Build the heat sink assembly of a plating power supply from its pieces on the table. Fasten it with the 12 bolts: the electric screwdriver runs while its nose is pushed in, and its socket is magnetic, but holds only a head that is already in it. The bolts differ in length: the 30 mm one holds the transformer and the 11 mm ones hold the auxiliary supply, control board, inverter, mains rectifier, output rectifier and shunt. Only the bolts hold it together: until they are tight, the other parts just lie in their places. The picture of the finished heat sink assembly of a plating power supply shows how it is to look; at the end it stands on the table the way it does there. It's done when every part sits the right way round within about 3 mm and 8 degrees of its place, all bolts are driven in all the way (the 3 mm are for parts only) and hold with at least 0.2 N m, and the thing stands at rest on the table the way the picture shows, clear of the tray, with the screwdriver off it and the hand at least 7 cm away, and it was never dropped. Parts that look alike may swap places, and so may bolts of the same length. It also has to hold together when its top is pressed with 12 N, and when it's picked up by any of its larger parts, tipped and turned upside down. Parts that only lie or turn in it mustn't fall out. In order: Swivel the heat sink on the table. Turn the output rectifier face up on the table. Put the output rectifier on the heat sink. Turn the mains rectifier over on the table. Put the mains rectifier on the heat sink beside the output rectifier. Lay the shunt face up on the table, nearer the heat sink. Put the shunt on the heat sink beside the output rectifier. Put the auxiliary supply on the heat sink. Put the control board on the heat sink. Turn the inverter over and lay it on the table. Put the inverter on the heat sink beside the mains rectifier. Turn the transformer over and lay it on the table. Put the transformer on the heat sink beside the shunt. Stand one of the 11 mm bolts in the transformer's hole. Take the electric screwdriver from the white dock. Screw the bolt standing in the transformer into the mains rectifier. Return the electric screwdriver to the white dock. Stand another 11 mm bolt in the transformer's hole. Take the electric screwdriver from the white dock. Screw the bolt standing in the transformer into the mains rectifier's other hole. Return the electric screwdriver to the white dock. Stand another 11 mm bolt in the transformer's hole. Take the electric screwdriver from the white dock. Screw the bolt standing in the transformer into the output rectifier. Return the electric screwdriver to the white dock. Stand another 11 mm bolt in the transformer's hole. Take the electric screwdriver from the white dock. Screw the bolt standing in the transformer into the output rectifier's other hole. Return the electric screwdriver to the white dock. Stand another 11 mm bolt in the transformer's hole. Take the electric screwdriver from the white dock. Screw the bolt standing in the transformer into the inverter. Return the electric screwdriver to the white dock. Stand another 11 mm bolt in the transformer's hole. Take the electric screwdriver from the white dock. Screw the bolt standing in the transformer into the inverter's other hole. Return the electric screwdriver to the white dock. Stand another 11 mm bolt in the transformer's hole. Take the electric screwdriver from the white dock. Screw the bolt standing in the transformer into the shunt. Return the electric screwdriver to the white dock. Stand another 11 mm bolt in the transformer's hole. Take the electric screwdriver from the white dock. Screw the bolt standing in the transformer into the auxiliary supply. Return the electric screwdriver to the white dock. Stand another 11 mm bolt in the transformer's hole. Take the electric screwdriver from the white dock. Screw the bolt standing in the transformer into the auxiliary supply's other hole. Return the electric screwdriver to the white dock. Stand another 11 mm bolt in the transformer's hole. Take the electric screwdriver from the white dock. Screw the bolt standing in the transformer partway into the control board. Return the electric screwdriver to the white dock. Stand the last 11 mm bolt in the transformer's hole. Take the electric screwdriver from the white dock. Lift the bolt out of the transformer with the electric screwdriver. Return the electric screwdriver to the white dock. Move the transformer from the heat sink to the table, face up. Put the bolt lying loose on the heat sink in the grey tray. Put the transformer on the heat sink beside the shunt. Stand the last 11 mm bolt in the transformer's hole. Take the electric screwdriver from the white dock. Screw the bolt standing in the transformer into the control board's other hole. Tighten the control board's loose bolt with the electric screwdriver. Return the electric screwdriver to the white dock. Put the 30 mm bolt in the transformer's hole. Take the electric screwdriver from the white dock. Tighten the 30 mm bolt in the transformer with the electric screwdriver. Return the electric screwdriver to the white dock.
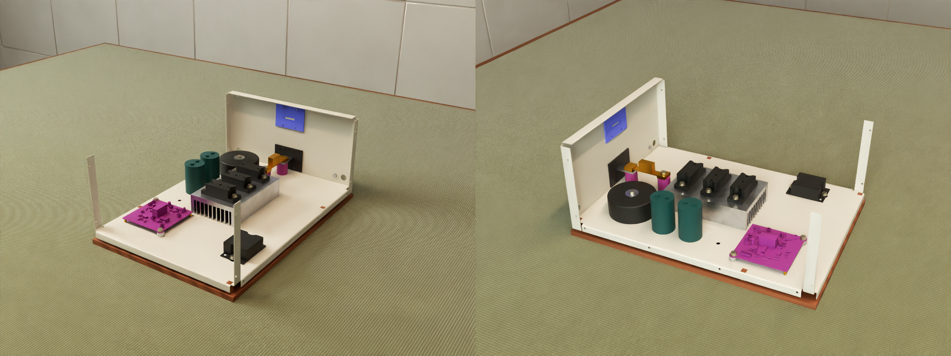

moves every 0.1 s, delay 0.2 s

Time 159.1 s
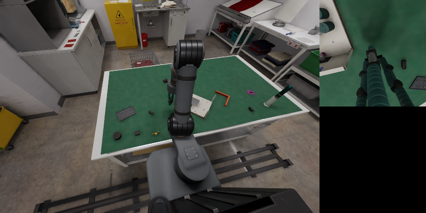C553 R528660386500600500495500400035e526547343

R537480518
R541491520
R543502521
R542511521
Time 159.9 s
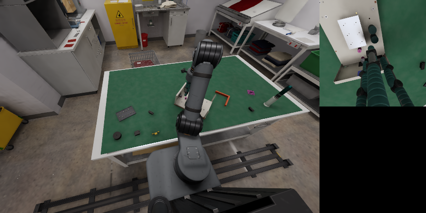C553 R559653401499600499495499400035e546551351

R518528510
R510522506
R504514502
R500507500
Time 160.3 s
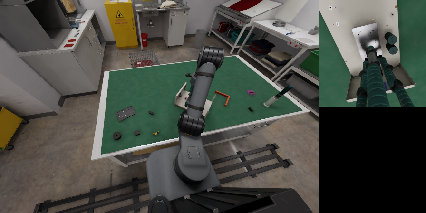C553 R571667407499600499495499400035e555560360

R499502500501499500500
hold
hold
hold
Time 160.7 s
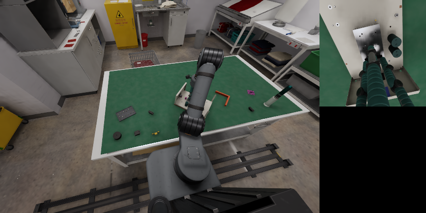C553 R571670407499600500496500400035e556561362

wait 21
R500502500
R500503500500501499500
R501504500
R500505500
R500505500
